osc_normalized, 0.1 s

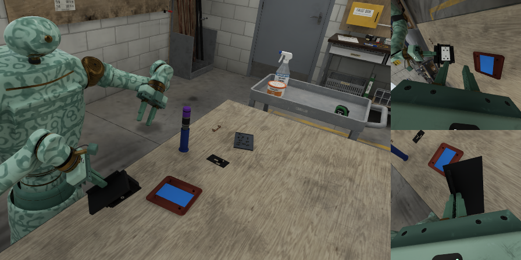R 544 -102 174, 29 55 -79, 79 -60 -13, 4. L 471 174 247, 20 -71 -67, 40 68 -61, 33. Base. Camera 1113 -559 784, -43 75 -50, 84 54 9

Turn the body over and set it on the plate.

[-0.046, 0.038, 0.034, -0.088, -0.083, 0.199, 1.00, -0.013, -0.049, 0.011, -0.069, 0.067, 0.013, 0.40, 0.000, 0.000, 0.000]
